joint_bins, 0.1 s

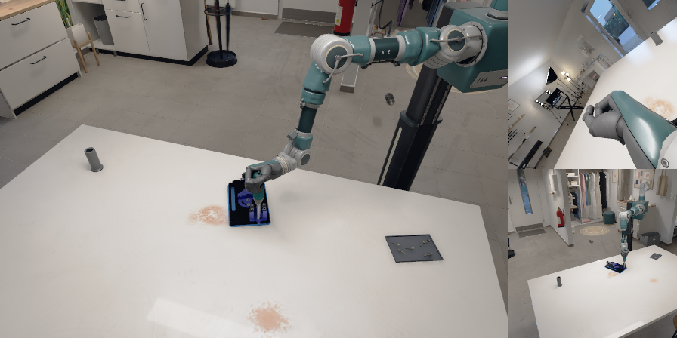R joints 41 95 -120 82 149 70 84, 230 -774 211, 91 -42 -8, -42 -91 1, 0, tips 35 65 102, 20 40 66, 5 37 69, -9 30 66, -21 28 65. Torso joints 773. Base. Camera 874 -910 886, -73 16 -66, 21 98 0

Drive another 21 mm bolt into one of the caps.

128 133 131 132 124 126 126 0 128 128 128 128 128 128 128 128 128 128 128 128 128 128 128 128 128 128 128
